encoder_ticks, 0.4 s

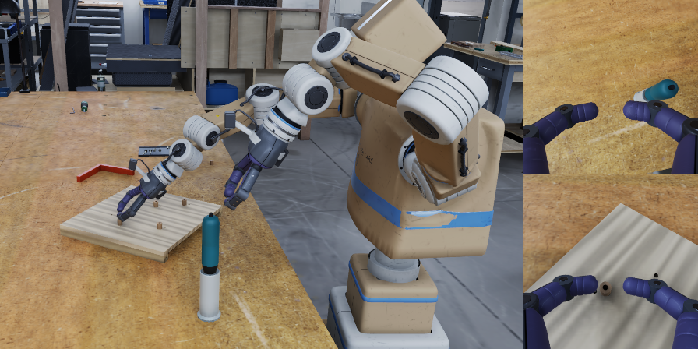R joints 91 7 -110 51 -33 -18 -147, 700 -130 817, 73 12 -67, 17 -99 0, 23, tips 0 -20 130, 0 19 130. L joints 155 49 -116 122 -77 14 -110, 428 323 1057, 53 0 -85, 0 -100 0, 23, tips 0 20 130, 0 -19 131. Torso joints 392. Base. Camera 439 1202 1440, -7 -93 -35, -100 6 5
3081,2133,801,2623,1671,1846,372,23,0,-20,130,0,19,130,3814,2609,724,3436,1169,2210,796,23,0,20,130,0,-19,131,392,0,0,2048

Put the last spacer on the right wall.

3122,2269,853,2803,1537,1803,499,23,0,-21,130,0,19,130,3814,2609,723,3436,1169,2210,796,23,0,20,130,0,-19,131,392,0,0,2048
